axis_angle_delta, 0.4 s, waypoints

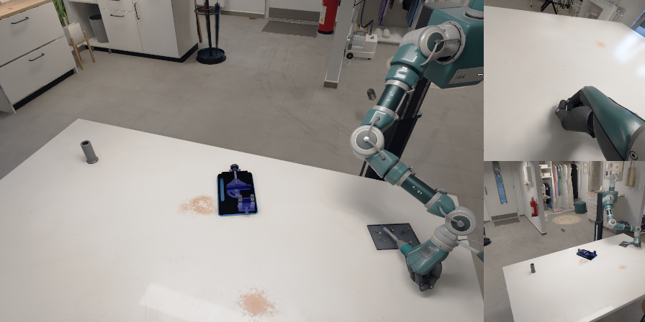R 555 -302 8, 25 14 -96, 3 -99 -13, 0, tips 34 66 101, 20 39 66, 5 36 69, -9 30 67, -21 28 66. Base. Camera 874 -910 886, -73 16 -66, 21 98 0

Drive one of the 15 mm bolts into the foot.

position: -0.3 0.0 0.1; rotation: -0.13 0.99 -0.02 0.2; thumb: 0.0 0.1 0.0; index: -0.1 0.5 -1.0; middle: 0.0 0.6 -1.4; ring: -0.1 1.1 -1.6; little: -0.1 1.3 -1.9
base: 0.0 0.0 0.0
